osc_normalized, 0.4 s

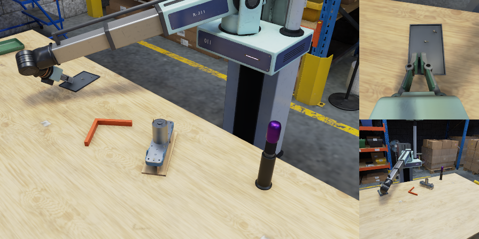R 537 -481 25, -73 -19 -66, -25 97 0, 6. Base. Camera 1170 742 753, -59 -56 -58, -69 73 0

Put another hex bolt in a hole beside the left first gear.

[0.006, 0.265, 0.132, 0.052, -0.149, 0.225, 0.99, 0.000, 0.000, 0.000]
